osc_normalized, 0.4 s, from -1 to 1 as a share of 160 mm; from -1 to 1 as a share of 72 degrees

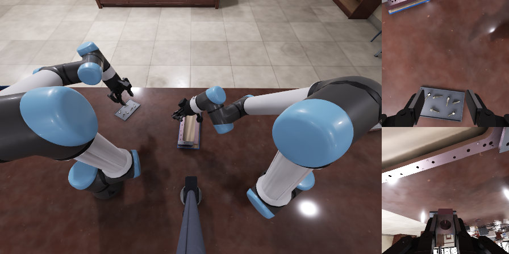R 385 77 143, 16 64 -75, -93 35 9, 21. L 471 352 171, -10 -26 -96, -92 40 -1, 62. Camera -94 0 847, 50 0 -87, 1 -100 0

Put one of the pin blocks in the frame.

[-0.197, -0.041, -0.122, -0.141, 0.270, -0.318, 0.99, -0.074, 0.535, -0.128, 0.130, -0.129, 0.002, -0.46]
